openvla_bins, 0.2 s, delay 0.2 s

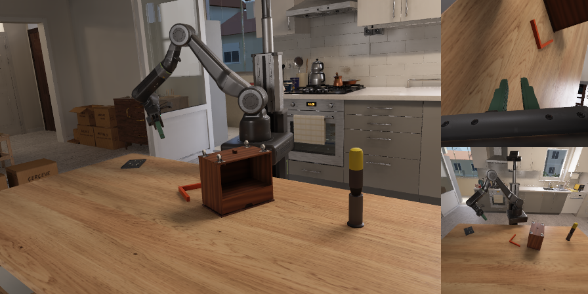R -279 -59 1763, 35 81 -48, -6 -49 -87, 20. Base. Camera 503, -7 -97 -23

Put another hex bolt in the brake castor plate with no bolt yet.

117 131 140 130 156 120 47 128 128 128
